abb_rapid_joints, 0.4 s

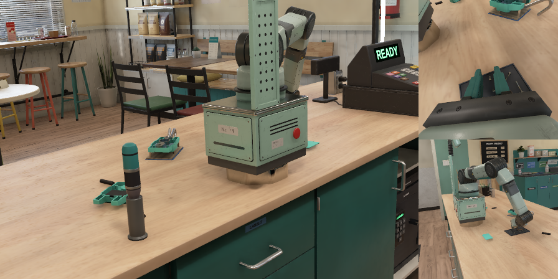R joints 75 75 17 87 14 68 24, 256 -293 33, 13 83 -54, 99 -15 0, 27. Camera -1038 1251 552, 68 -69 -26, -72 -69 -5
MoveAbsJ [75.2,75.3,17.0,87.5,13.7,67.9,24.5], vmax, fine, tool0;
g_MoveTo 26.9;

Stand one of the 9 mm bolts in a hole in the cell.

MoveAbsJ [75.2,75.7,16.9,87.2,13.7,67.8,24.4], vmax, fine, tool0;
g_MoveTo 11.4;
